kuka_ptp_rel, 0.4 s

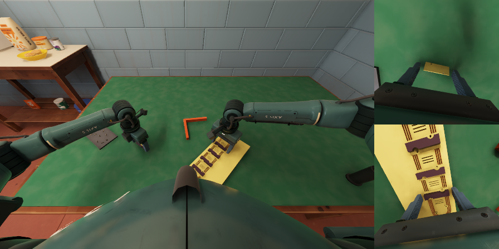R joints 82 40 -105 106 -101 73 -68, 422 -156 28, 0 1 -100, 70 71 0, 72. L joints 54 47 -70 104 -114 89 17, 433 219 20, 0 0 -100, -58 -82 0, 78. Torso joints 351. Base. Head 0 48. Camera 108 0 517, 67 0 -74, 0 -100 0

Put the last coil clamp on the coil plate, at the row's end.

L: PTP_REL {A1 -0.41, A2 -0.19, A3 -0.24, A4 -0.46, A5 -0.44, A6 -0.57, A7 -0.16}
